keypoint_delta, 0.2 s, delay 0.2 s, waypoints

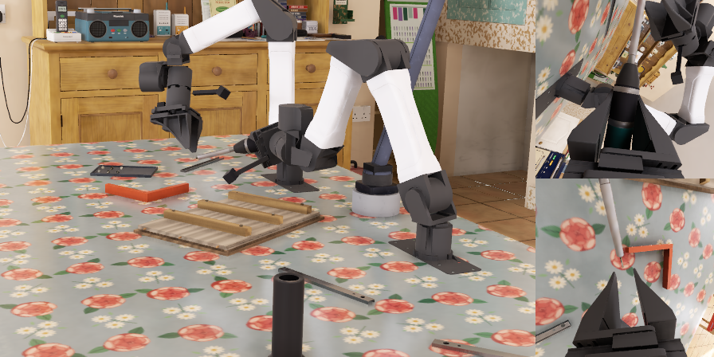R -168 378 1982, -3 87 -49, -43 -45 -78, 26. L -22 358 1910, -22 1 97, -34 -94 -7, 34. Camera 473, 0 22 98, 100 -2 0

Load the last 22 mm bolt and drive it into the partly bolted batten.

R482495488492503507510502501 L488477508481511493482490496
